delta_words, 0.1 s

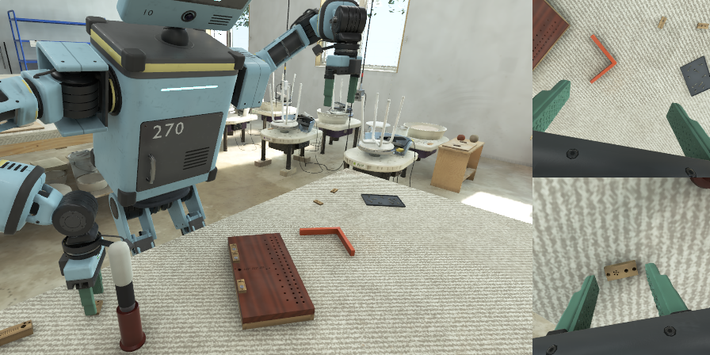R -354 514 556, 0 100 0, 23 0 -97, 54. L 217 131 954, -1 100 1, 70 0 71, 110. Base. Camera 1303, 1 37 93, 100 -4 0

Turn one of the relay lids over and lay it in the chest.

R right 1 down 15 tipaway 0 L right 0 B500500500
